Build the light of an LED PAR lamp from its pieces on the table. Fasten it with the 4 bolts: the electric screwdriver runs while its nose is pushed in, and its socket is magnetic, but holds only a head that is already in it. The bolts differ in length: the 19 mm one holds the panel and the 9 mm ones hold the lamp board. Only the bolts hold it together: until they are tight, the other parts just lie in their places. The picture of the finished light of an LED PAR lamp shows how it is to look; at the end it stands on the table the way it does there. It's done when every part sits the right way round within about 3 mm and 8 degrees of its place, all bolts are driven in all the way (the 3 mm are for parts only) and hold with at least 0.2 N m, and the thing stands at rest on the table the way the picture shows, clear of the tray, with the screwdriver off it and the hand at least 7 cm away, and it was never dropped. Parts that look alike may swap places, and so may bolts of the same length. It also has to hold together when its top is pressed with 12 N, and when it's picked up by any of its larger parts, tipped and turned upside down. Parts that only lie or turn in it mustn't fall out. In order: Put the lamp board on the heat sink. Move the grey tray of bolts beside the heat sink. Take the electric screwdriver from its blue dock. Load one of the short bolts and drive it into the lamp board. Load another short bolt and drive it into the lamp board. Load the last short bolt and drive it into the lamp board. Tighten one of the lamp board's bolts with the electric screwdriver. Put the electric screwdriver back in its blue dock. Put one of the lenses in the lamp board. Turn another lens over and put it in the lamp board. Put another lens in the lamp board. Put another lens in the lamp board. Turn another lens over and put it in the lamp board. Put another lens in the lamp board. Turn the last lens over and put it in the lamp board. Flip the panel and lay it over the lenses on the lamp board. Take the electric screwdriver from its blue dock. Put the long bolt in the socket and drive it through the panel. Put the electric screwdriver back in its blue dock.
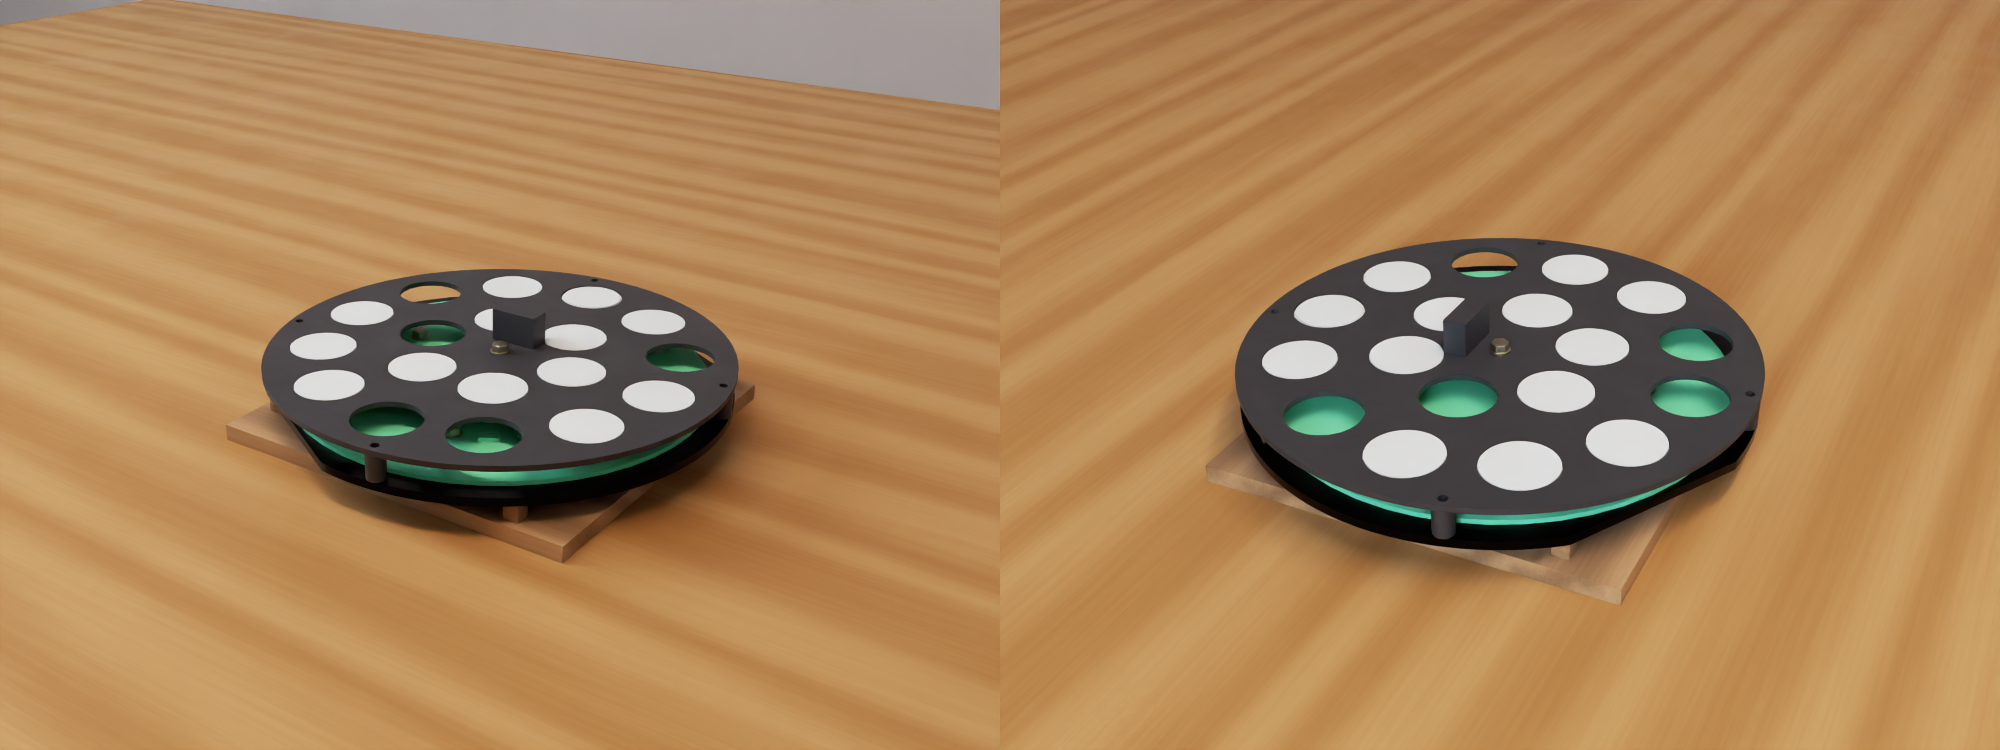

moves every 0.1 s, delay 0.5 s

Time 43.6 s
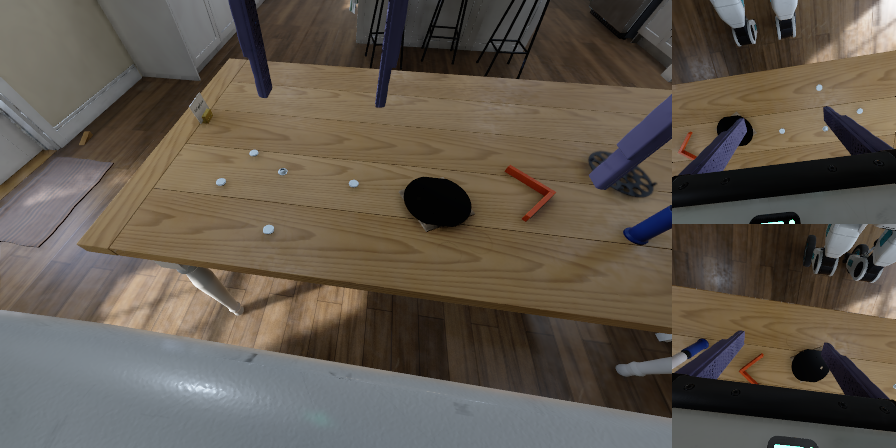C556 R593561295496600498401497514128e616484226 L498543318502600496402502518128e427498300 E508556

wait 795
E497499
E481495
E453489
E419480
E389473
E370468
E364467
E373469
E395475
E428483
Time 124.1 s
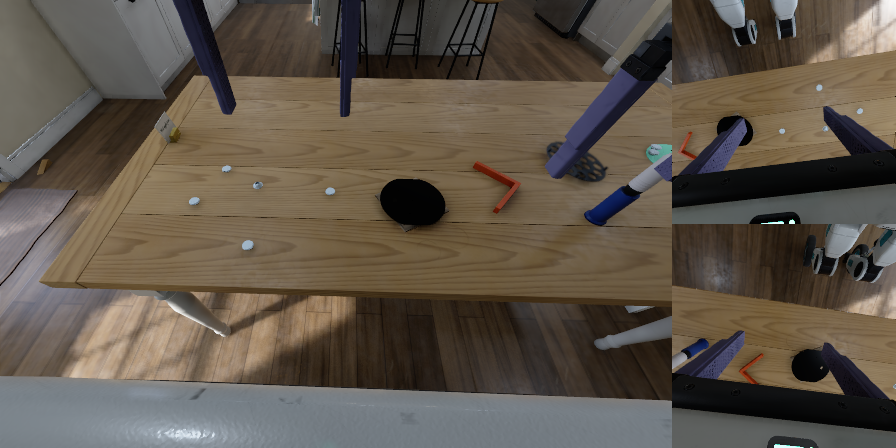C553 R576562314497600498400497491128e614485251 L479544315503600497400502496128e413499281 E496553

hold
hold
hold
hold
hold
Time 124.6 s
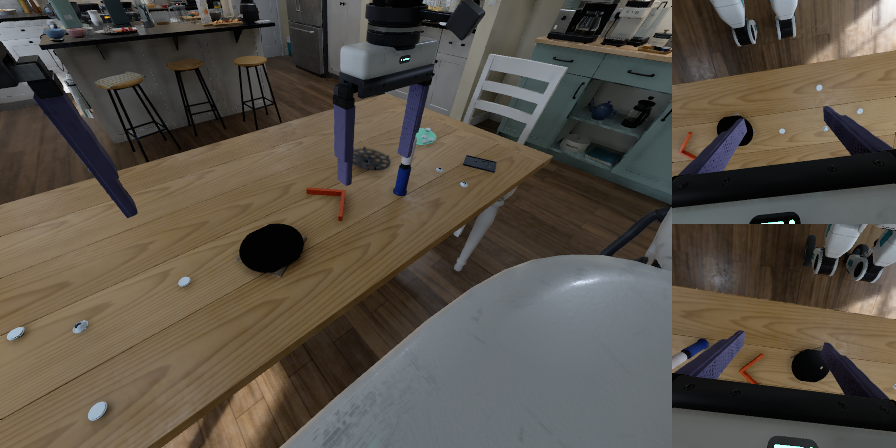C544 R507565341499600496428497431128e575489316 L430547281504600499424502435128e399503214 E457543

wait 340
B499500498
R503500500500501500500 L501500502500501500500 B497500491
R509500501500502500500 L505500506500502500500 B494500481
R517500502500503500500 L509500511500503500500 B490500470
R521500503500504500500 L511499514500504500500 B486501459
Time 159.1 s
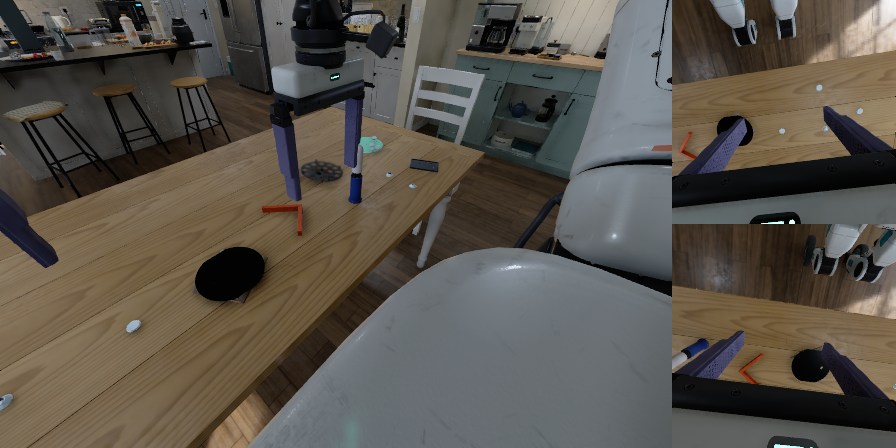C542 R496566341499600496434497425128e567489322 L425548274504600500431502428128e401503205 E452542

R521500502500505500500 L511499515500505500500 B483501450
R520499501500504500500 L511500513500505501500 B480501442
R518500501500504500500 L510500512500504501500 B478501435
R517500501500504500500 L509500511501503500500 B476501430
R514499500 L507500509501502500500 B475502426
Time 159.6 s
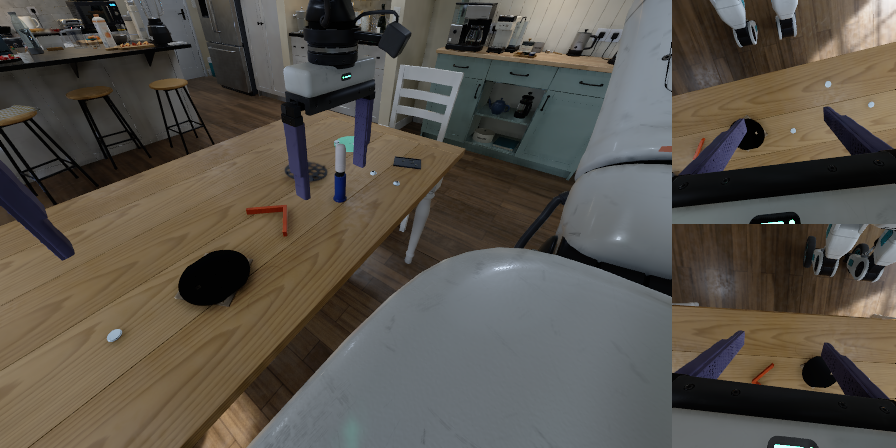C543 R502566341499600496431497428128e573492321 L428548278504600499427503431128e403503209 E452542

R510499499500502499500 L506500506501502500500 B474502423
R508500499500502499500 L504500504500502500500 B474502422
R505500500e503498496 L502500503 B474502423
B474502425
R498499500 L499500498 B476502428
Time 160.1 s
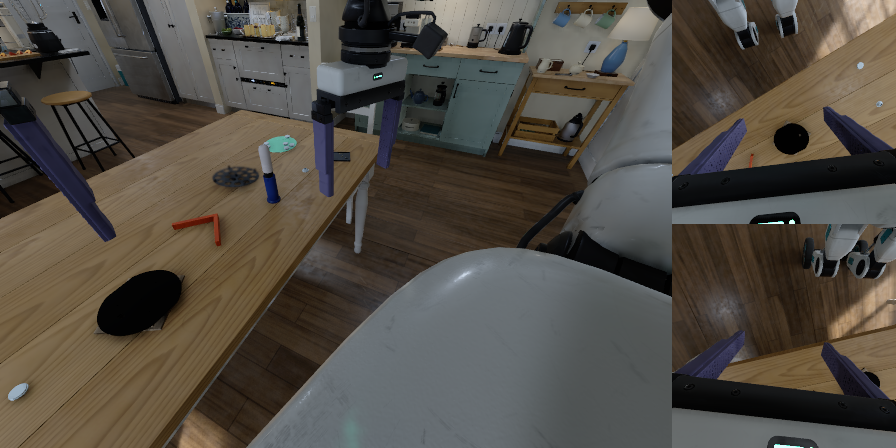C543 R511566342498600496426496433128e582497320 L433548284504600499423502436128e407503216 E452542

R495500500500499500500 L497500496501499500500 B478501433
R491500500500498500500 L495500495501498500500 B480501439
R488500499500498499500 L493500493500498500500 B482501447
R485500498500497499500 L491500490500497500500 B485501456
R482500499501496500500 L490500488500496500500 B488500466
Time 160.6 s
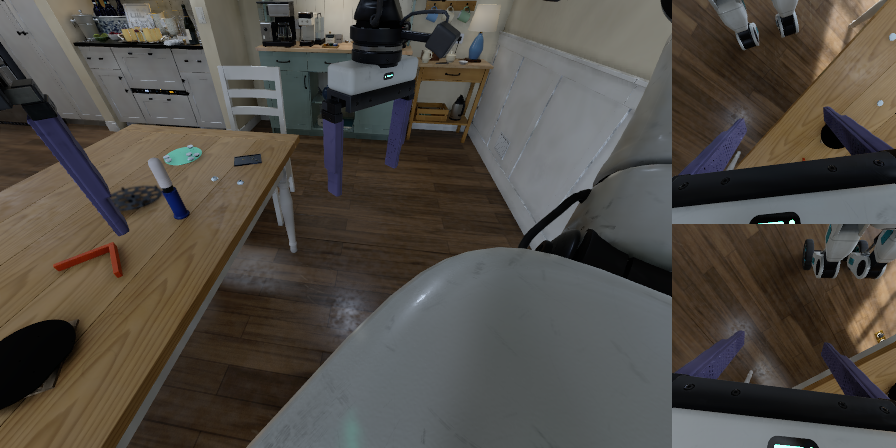C542 R513566342498600496425496434128e583497319 L434548285504600498422502438128e408503218 E452542

R481500499500496500500 L489500488500496500500 B492500476
R480500499500496500500 L489500487500496500500 B496500487
R478500498500495500500 L489501486500495499500e493498484 B501500496
R480500498500496500500 L490501487500496499500 B508500499
R487500499500498500500 L494500491500497500500 B517500497
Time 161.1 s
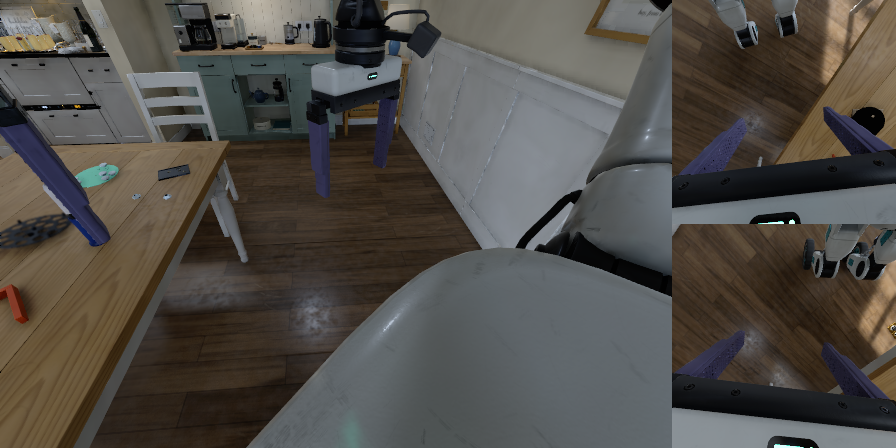C542 R507566342499600496428497430128e577493320 L430548281504600499425502434128e405503213 E452542

B526500495
R500501502 L500501502 B535500493
R502501501 L500501503499501500500 B543499491
R503500501 L500501503 B549499490
R503500501500501500500 L501500503 B555500489
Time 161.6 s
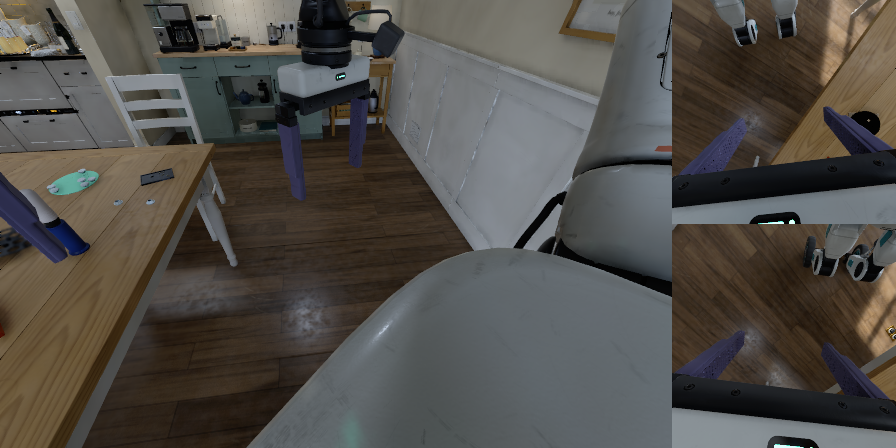C542 R497566341500600496433497426128e567489322 L426548275504600500430503428128e401503206 E452542

R502501500 L501500502500501499500 B561500488
R501501500 B565499487
R501501501 L500501502 B567499487
R502500501 L501500502 B568499487
B568499486
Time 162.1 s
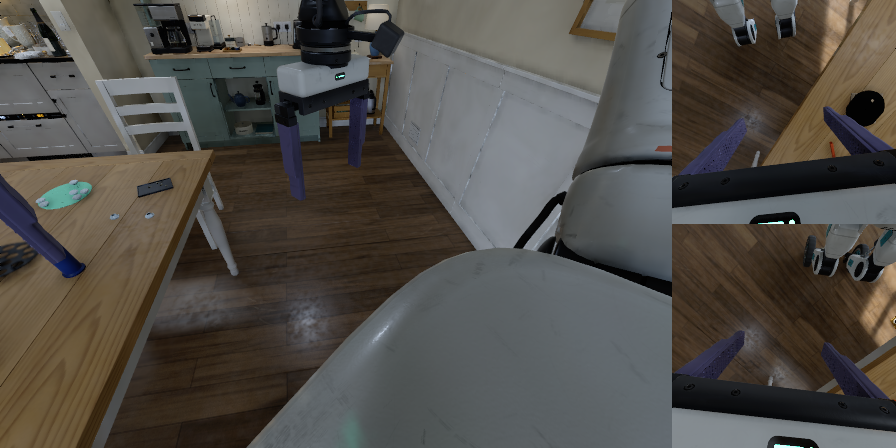C542 R498566341499600496433497426128e569490322 L426548276503600499430502429128e402503206 E452542

B566499486
B564499487
B560499489
R499500499 L500500499 B555500489
R498500499 L499500498 B549500490
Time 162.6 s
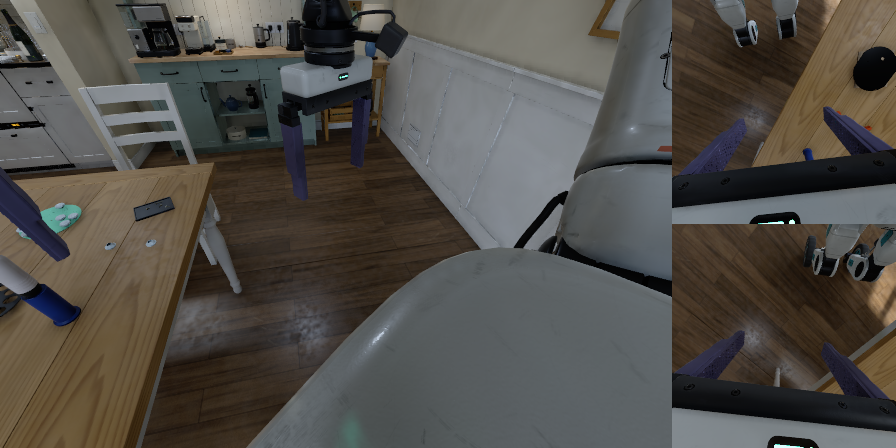C542 R499566341499600496433497426128e570490322 L426548276504600499429503429128e402503207 E452542

B542500492
R499500500 L500499498 B534500494
R498500500500499500500 L500499497500499501500 B526500495
R498499499 L500499497 B517500496
R498499499 L499500497500499500500 B507500498
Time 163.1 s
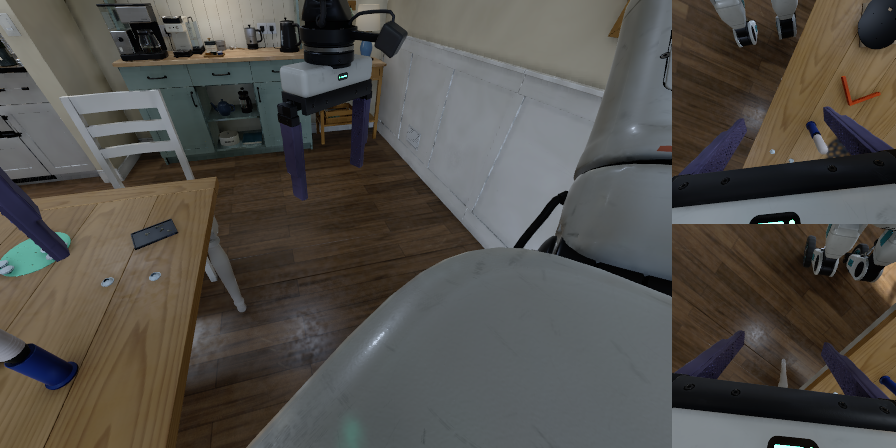C543 R499566341499600496433497426128e569490321 L426548276504600499429503429128e402503206 E452542

R497499499500499501500 L499499496 B501500503
R494499498500498501500 L498499494500499500500 B500500510
R489500498500498500500 L495500492500497500500 B502500518
R485501498500497499500 L493501490500496500500 B504500526
R484500497500496500500 L492500489500497500500 B505500534
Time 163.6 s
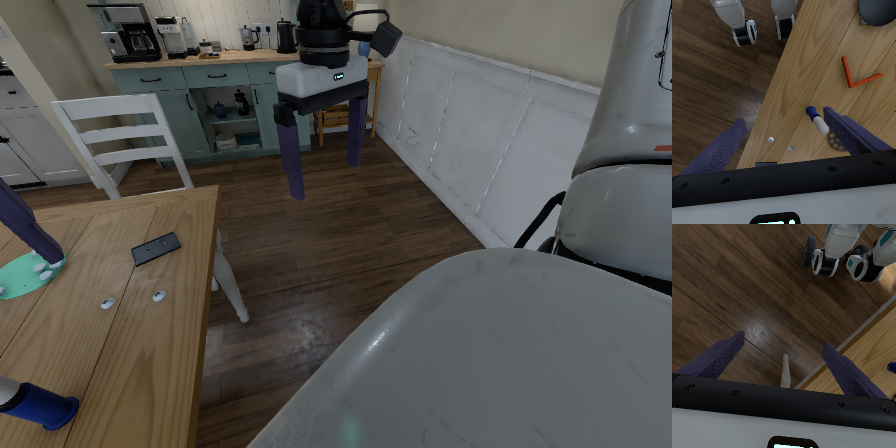C543 R497566341500600496433497426128e568489321 L426548275504600499430502429128e402503205 E452542

R484499497500496500500 L493500488500497500500 B505500542
R485500497500497500500 L494500488500496500500 B505500549
R485500497500497500500 L494500489500497500500 B506500555
R486500497500497501500 L494500490500497500500 B507500561
R487500497500497501500 L495500491500497500500 B507500566
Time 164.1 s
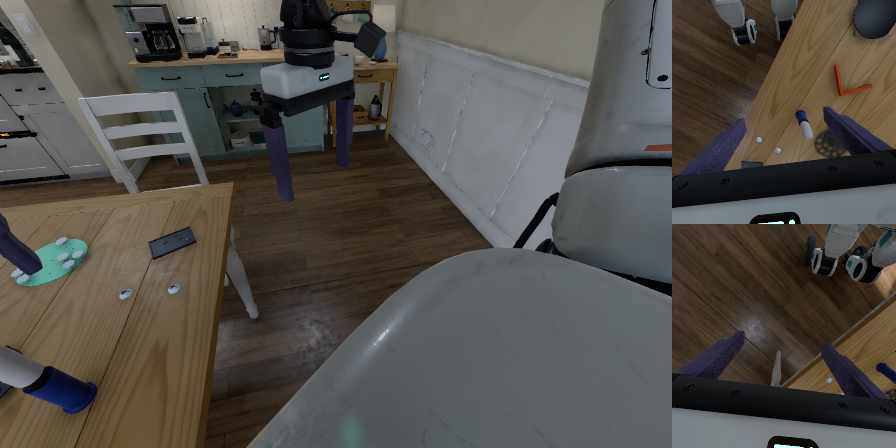C542 R491566340500600496437496422128e562488322 L423548271504600499433502425128e399503201 E452542

R489500497501497500500 L496500491500498500500 B508501570
R490499497501498500500 L496500491500498500500 B508501574
R491500497500498500500 L496500493500498500500 B509501578
R493501498 L497500495500498500500 B509500580
R495500499500499501500 L498500496 B509500581
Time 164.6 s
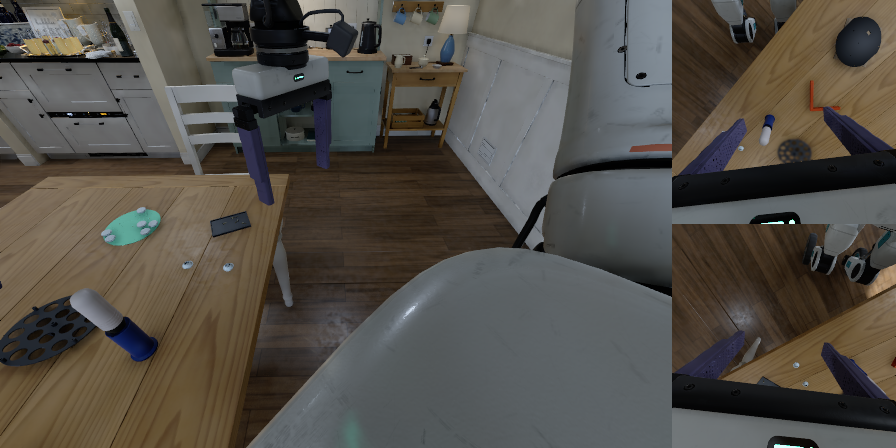C542 R484566338500600495442496419128e554487323 L420548265504600500438502421128e397504195 E452542

R496500499 L499500497 B509501582
L500499497 B509501581
R499500499 B509501580
R501500500 L500500501 B508501578
R503500501 L501500502 B508501576
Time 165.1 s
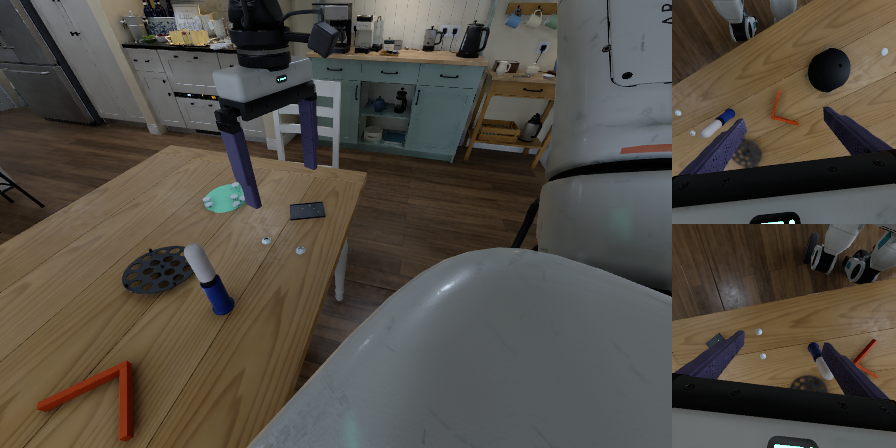C543 R479566337500600496445497417128e550486323 L418548262504600501441503419128e396505191 E452542

R504499501 L502500503 B508500572
R506499502500501500500 L503500505500501500500 B508500568
R508500503500502500500 L503500507500502500500 B507500563
R509500502500502500500 L503500507500502500500 B506501557
R510500502500503500500 L504500507500502500500 B505501551
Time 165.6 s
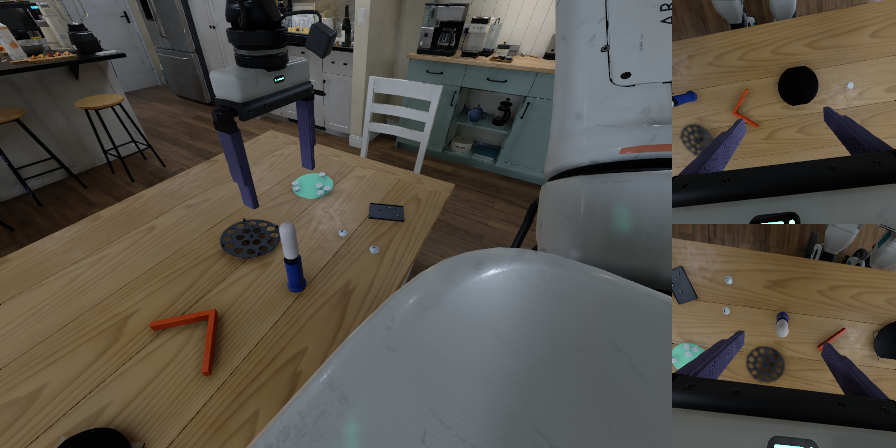C542 R479566337500600496445496417128e550486323 L418548262504600501441503419128e396505191 E452542

R512500502500503500500 L505500508500503500500 B505500544
R513500503500503500500 L506500510500503500500e505496510 B504500537
R515500504500503500500 L506499512500503500500 B503500529
R515500503500503500500 L506499511500503500500 B502500521
R515500503500503500500 L507500511500504500500 B502500513
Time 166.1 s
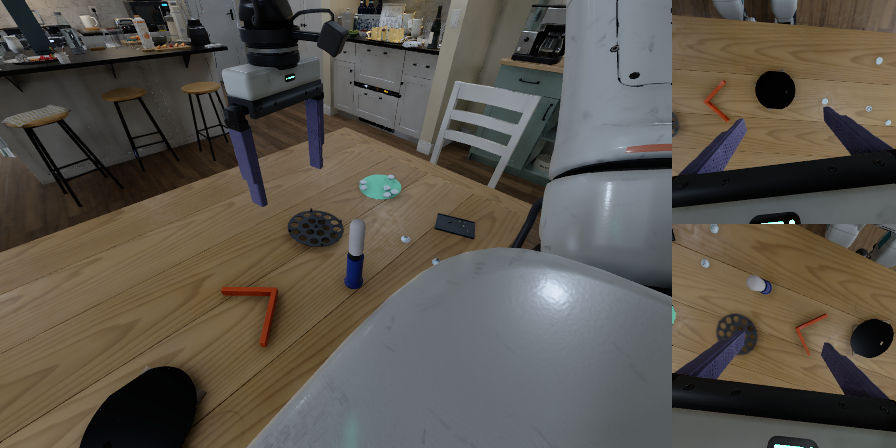C542 R483566338500600496442496419128e554487323 L419548265504600500439503421128e397505195 E452542

R516501503500504500500 L507501512500504500500
R515500503500504500500 L506500511500503500500
R512500502 L506500508500502501500
R507500500500501500500 L504500505
R503500500 L501500502500501500500
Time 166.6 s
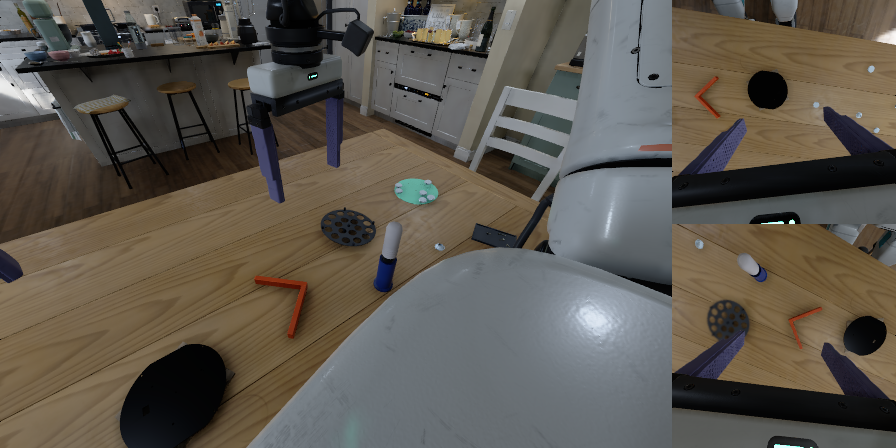C542 R491566340500600496437497422128e562488323 L423548270504600500434503425128e399504201 E452542

hold
L500500500
hold
hold
hold
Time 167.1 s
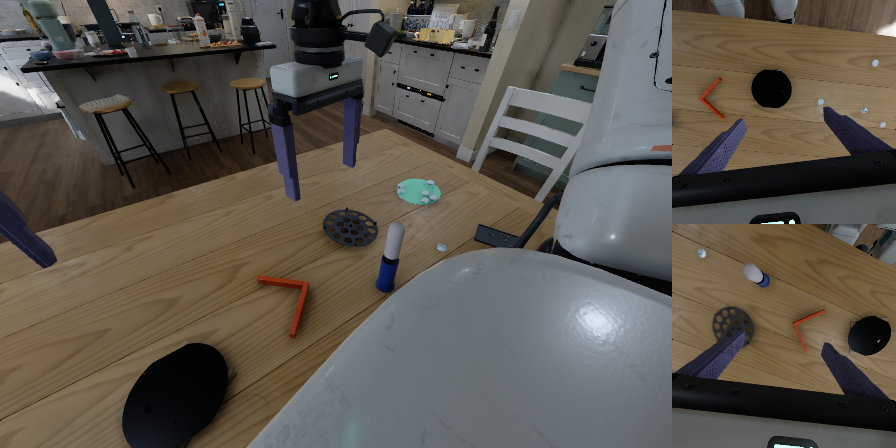C542 R496566341499600496434496425128e567490322 L425548274504600499431502428128e401503205 E452542

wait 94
R501499502500501500500
R502497507501505501500
R504495513503510503500
R507493519504514504500
R511490524505518505500
R514488531505522506500
R518487535505527507500
R523486539506531509500
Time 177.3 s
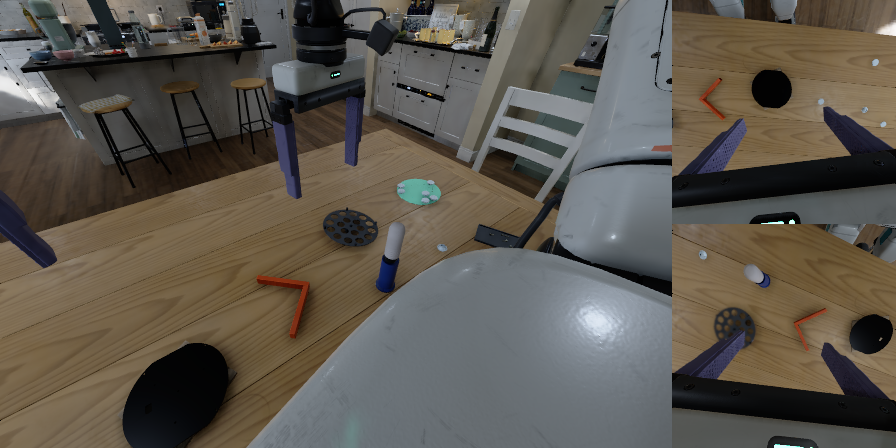C542 R497565343498600497430496428128e569490322 L425548274504600499431502428128e401503205 E452542

R527485542506534510500e524512494
R532486544505537512500
R536488545504540513500
R540490545504541515500e524518494
R544494544503543516500e525523496
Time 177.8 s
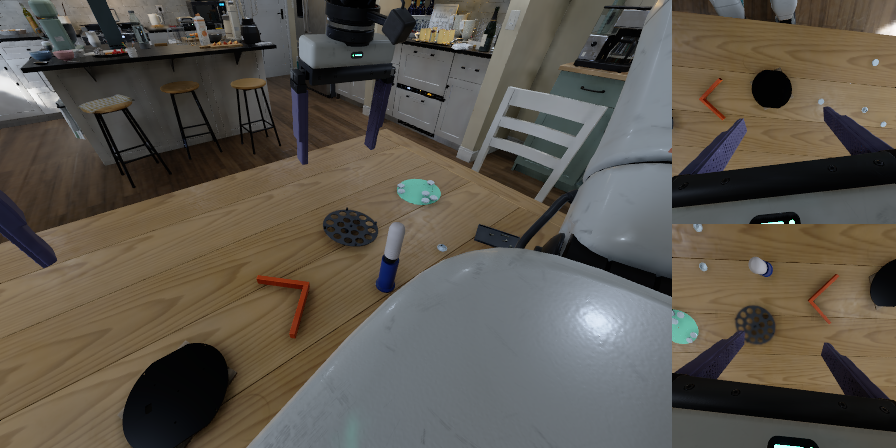C542 R503559359487599509408492463128e579493319 L425548274504600499431502428128e401503205 E452542

R546499543501544517500e522524498
R546503541500544518500e519525498
R544508539499544519500e516527499
R542512537498543520500e513529502
R539516534498542520500e510529503
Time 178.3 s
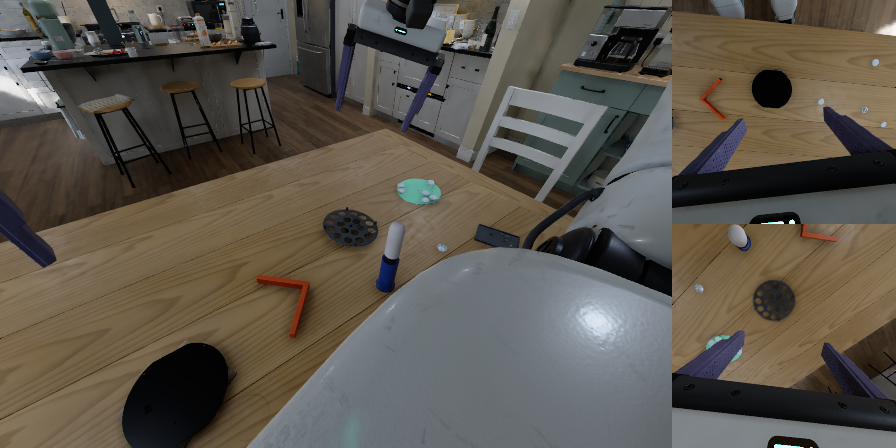C542 R520552385477592530411467532128e592503316 L425548274504600499431502428128e401503205 E452542

R534520531497541519500e507528505
R528522529497539519500e503527508
R522522528497537518500e499525509
R517522526498535517500e496524510
R512519525498532516500e494521510
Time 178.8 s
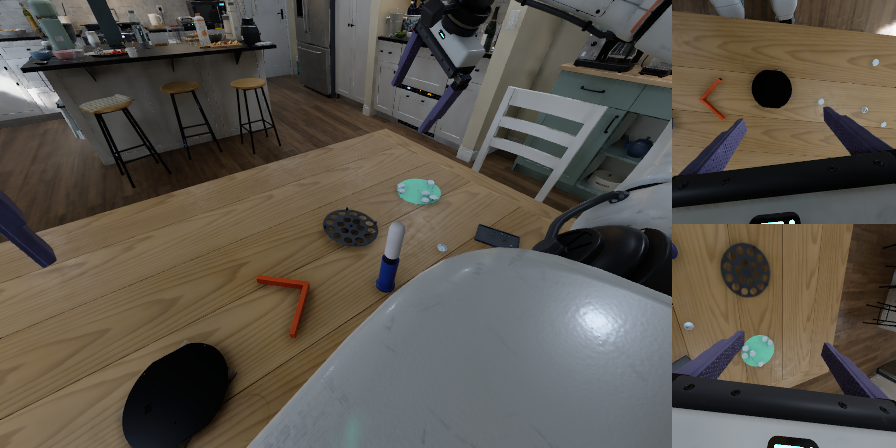C542 R543555409477585548480448583128e601519316 L425548274504600499431502428128e401503205 E452542

R508516523499530515500e492518511
R504514522499528514500
R501511520500525513500
R499508519501522512500
R498505517502520510500
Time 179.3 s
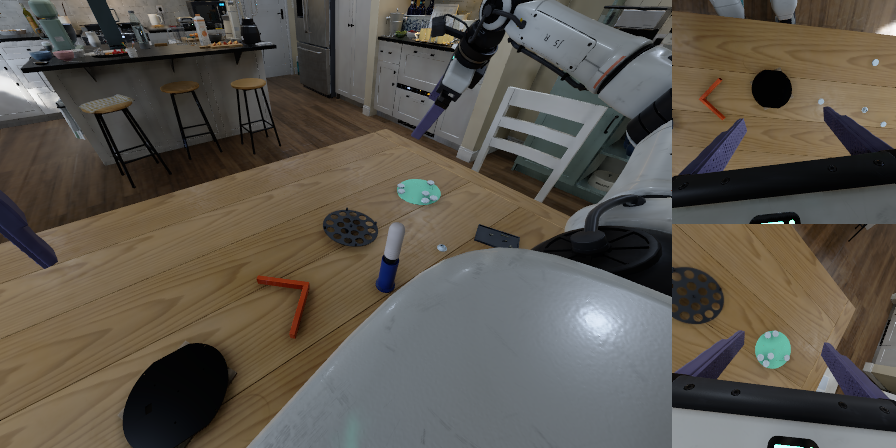C542 R558566426484581557555459573128e600532322 L425548274504600499431502428128e401503205 E452542

R497502515502518509500
R497499513502515508500e491503507
R497498511502512506500
R497498509502510505500e494499505
R498499507502508504500
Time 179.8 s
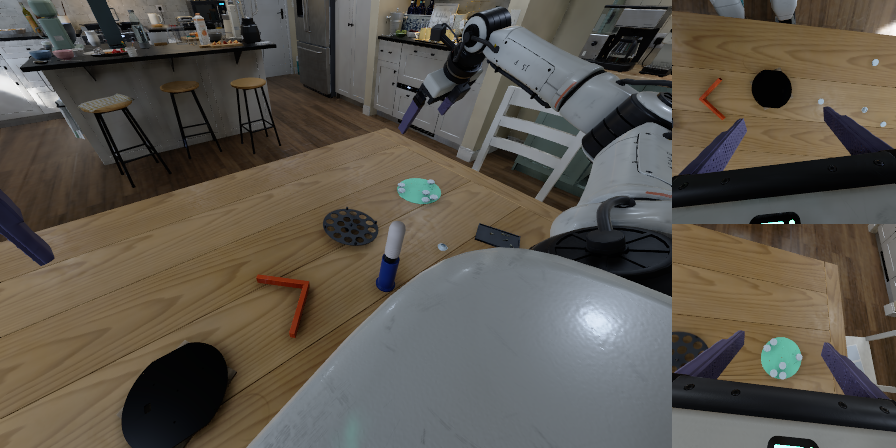C542 R560571438493579561590479537128e594538328 L425547274504600499431502428128e401503205 E452542

R499499505501505502500
R500500502500502501500
R500499501
hold
hold
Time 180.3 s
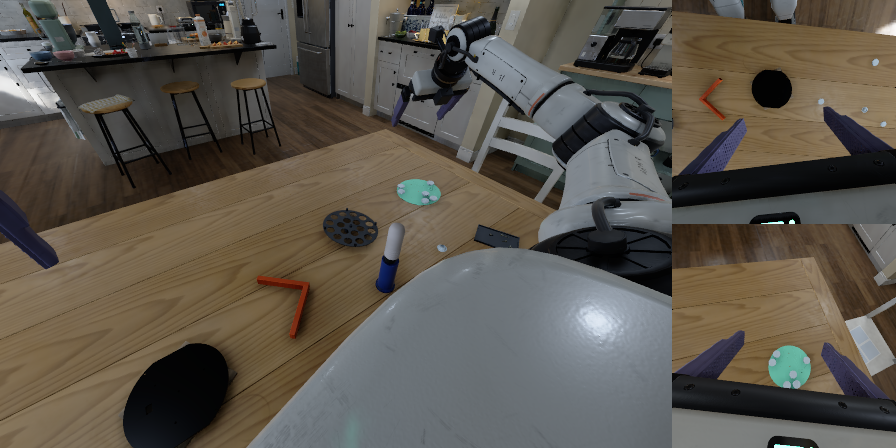C542 R560573444498576565599491513128e590541331 L425549274504600499430502428128e400504205 E452542

hold
hold
hold
R500505499500500500492
R500515499
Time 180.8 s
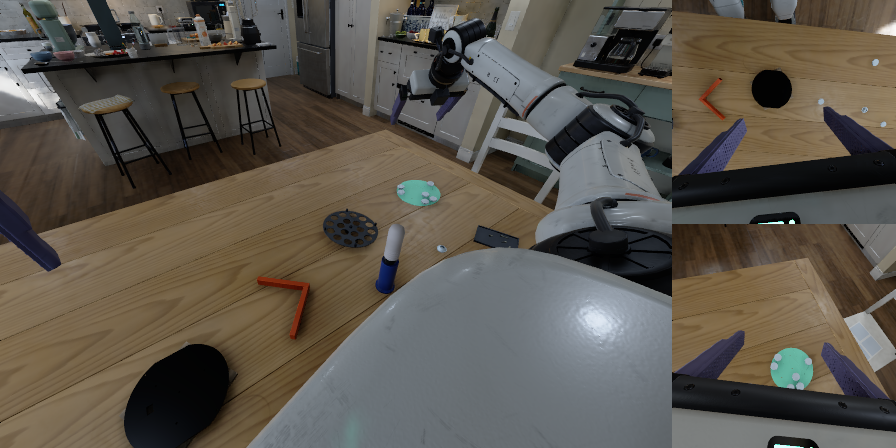C542 R560573445499576565599493510128e589541331 L425549274504600499431502428128e400504205 E452542

R501527500500500500478
R501538501
R500544501500500500463
R500545500
R500544500500500500485
R500545500
R499546500500499500485
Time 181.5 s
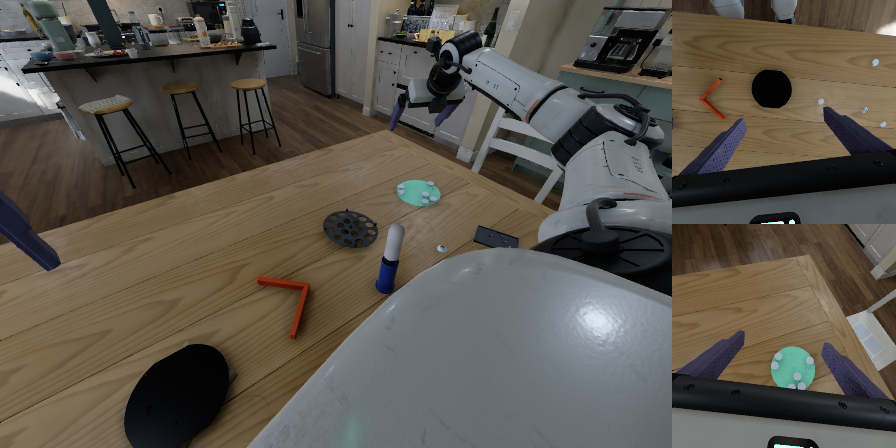C542 R560581445499576565599492510117e591541330 L425549274504600499431502428128e400504205 E452542

R498547500
R499544499501500500490
R501539499
R502531500
R501523501
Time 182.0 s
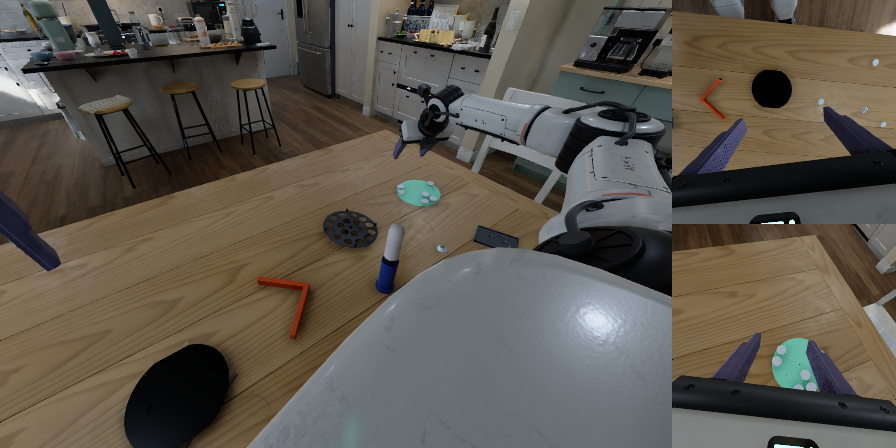C542 R560606445499576565599492510065e591544330 L425549274504600499431502428128e400504205 E452542

R501514501
R500506500
hold
hold
hold
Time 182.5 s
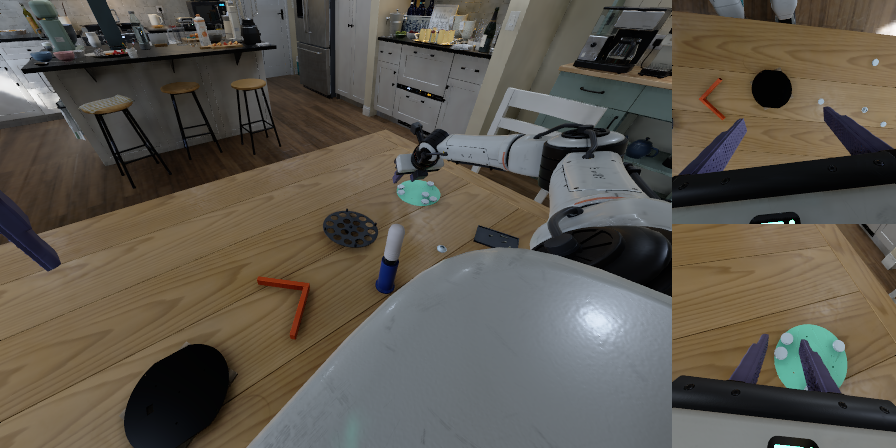C542 R560627445499575566599492510051e587551332 L425549274504600499431502428128e400504205 E452542

hold
hold
hold
hold
hold
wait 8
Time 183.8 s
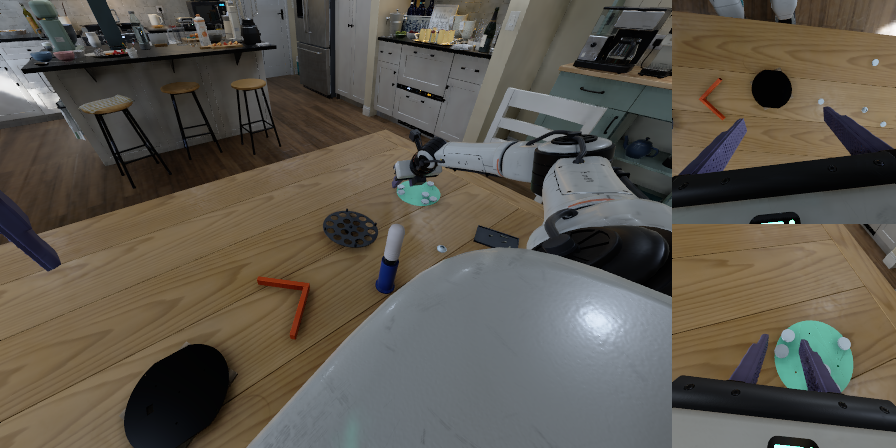C542 R560630445499575566599492510051e587551332 L425549274504600499431502428128e400504205 E452542

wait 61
R500503501500500500490
R499509502
R499513502500500499486
R500512501
R501510500
R501510500
R501508500
hold
R500500500500500500503
R500500500500500500463
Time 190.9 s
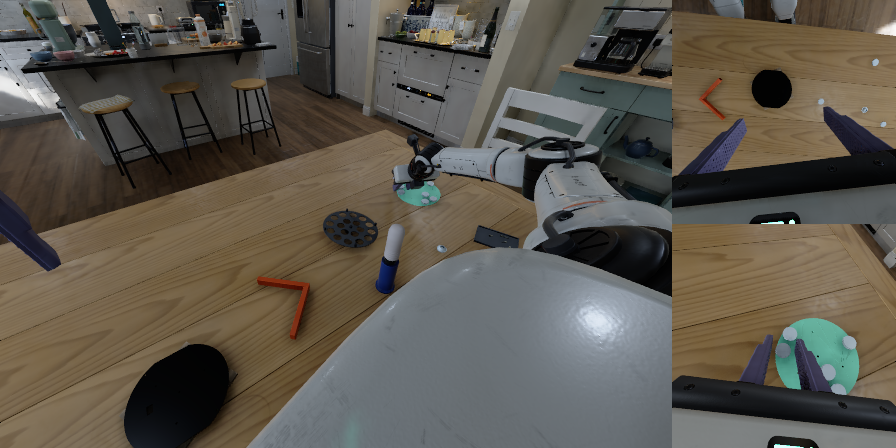C542 R560635446500575566599492510037e584555333 L425549274504600499431502428128e400504205 E452542

R500500500
hold
hold
hold
hold
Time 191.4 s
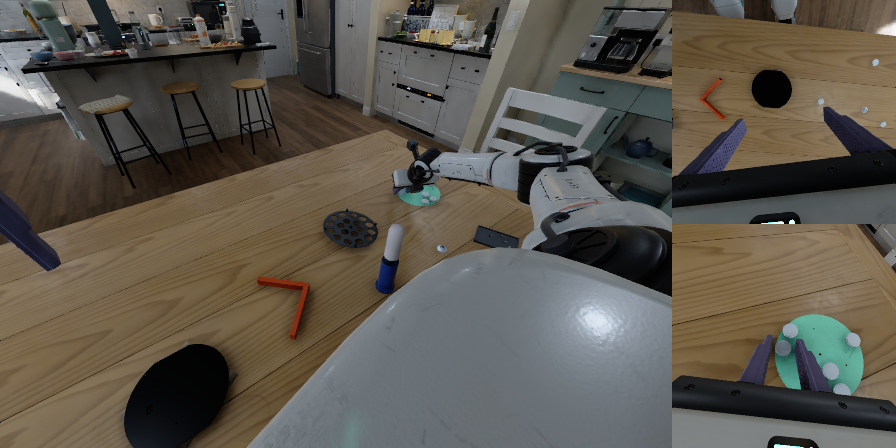C542 R560637446500575566599491510037e584556333 L425549274504600499431502428128e400504205 E452542

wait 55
R499494500
R499484499
R497475497499499499500
R493472491498496497500
R487473482496492493500
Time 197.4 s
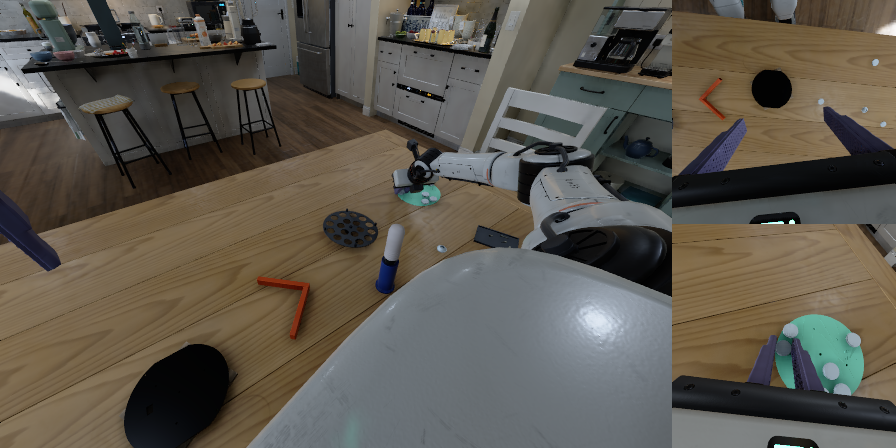C542 R560637446500575566599492510025e584556333 L425549274504600499431502428128e400504205 E452542

R480478471492486489500
R474483463490481486500
R472486459489479486500
R471488458489478487500
R469489457488477487500
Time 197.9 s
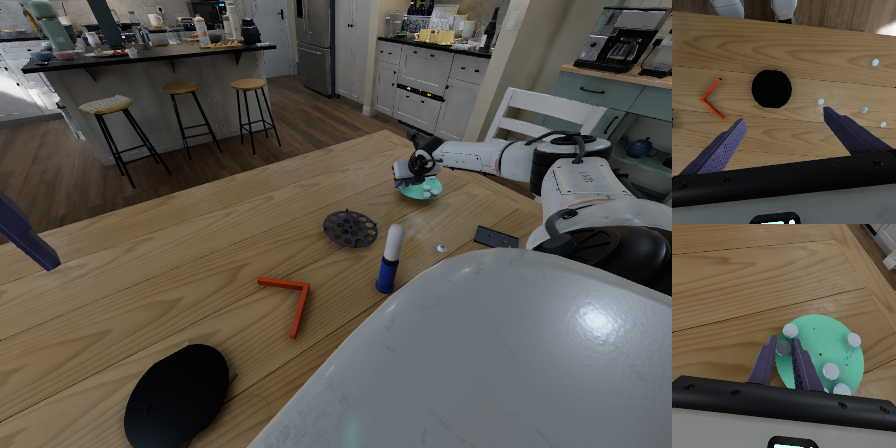C542 R558627443500576565598488514025e588548331 L425549274504600499431502428128e400504205 E452542

R468491455488476488500
R468492455488476489500
R469493456488476490500
R469494456488475491500
R469496456488474493500
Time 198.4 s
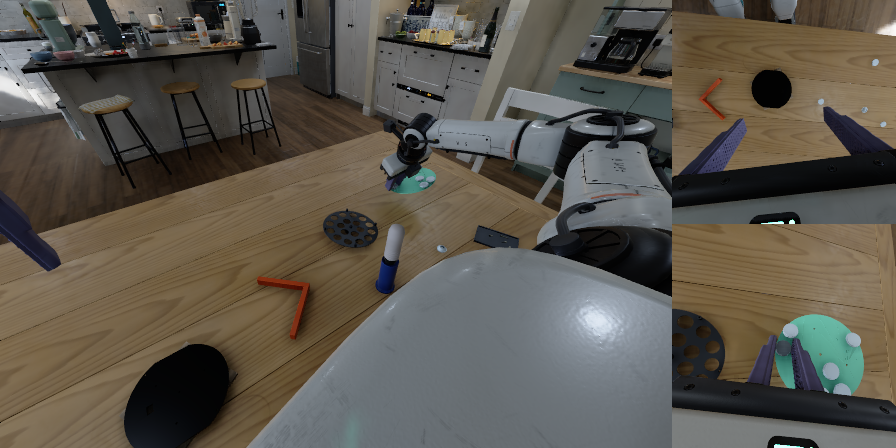C542 R542618422499587550581471551025e591543330 L425549274504600499431502428128e400504205 E452542

R468497457487474494500
R469498456487474494500e482510510
R470498455488474495500
R470498455488474497500
R469498456488474498500
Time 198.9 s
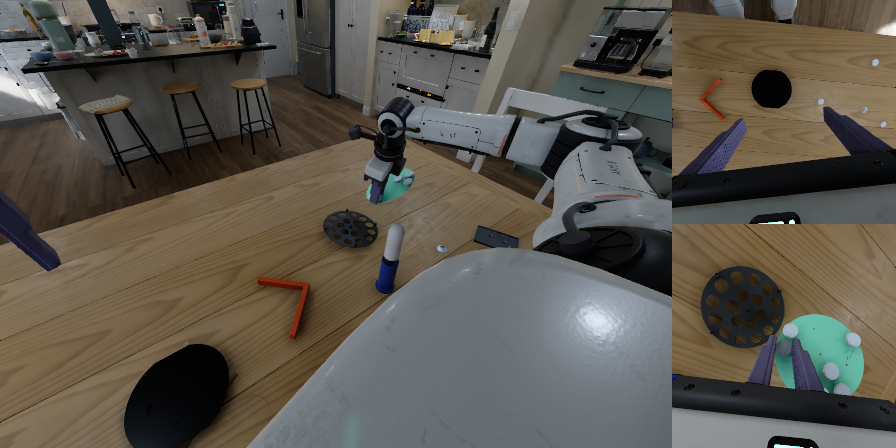C542 R524615397498595530543473586025e587547333 L425549274504600499431502428128e400504205 E452542

R469499457488474499500
R469500457488474501500
R469501456488474502500
R468501455488474503500
R468502454488474504500
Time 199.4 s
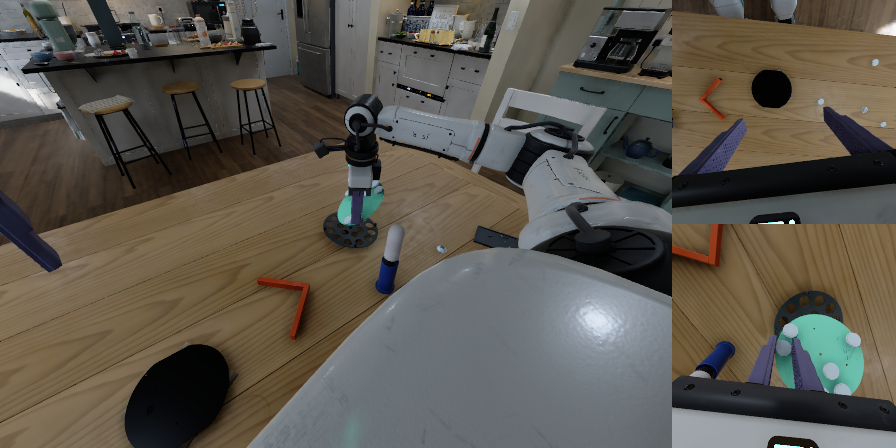C542 R507614372498600507493493600025e577553338 L425549274504600499431502428128e400504205 E452542

R469502453488475505500
R470503454488476506500
R471505455488476507500
R471507456487476508500
R470508456487476509500
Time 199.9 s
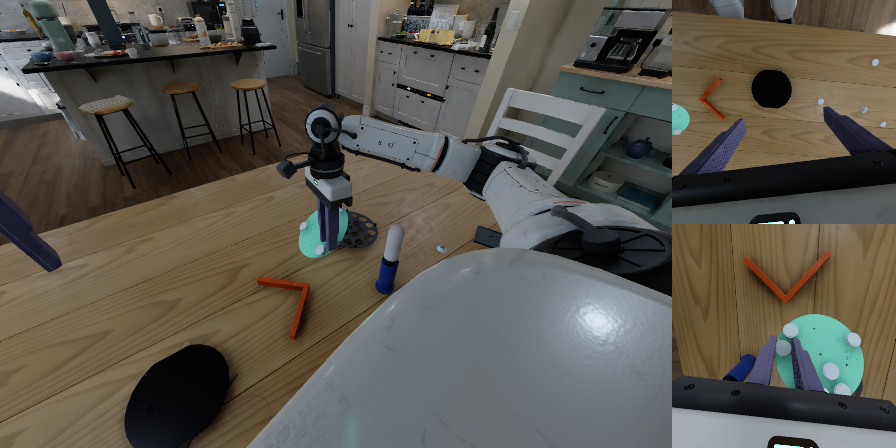C542 R489615345497599483446513583025e562560341 L425549274504600499431502428128e400504205 E452542

R470508458488477511500
R471509459489478512500
R472510460489479512500
R472512461488480513500
R475514465490483512500
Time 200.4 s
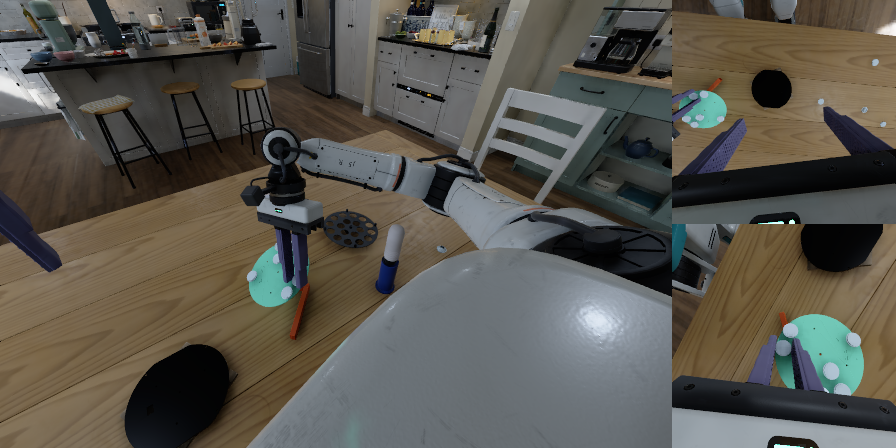C542 R474616319499592460413519545025e545569340 L425549274504600499431502428128e400504205 E452542

R502501502500501499500
hold
R507500507501503497500
hold
L500499503
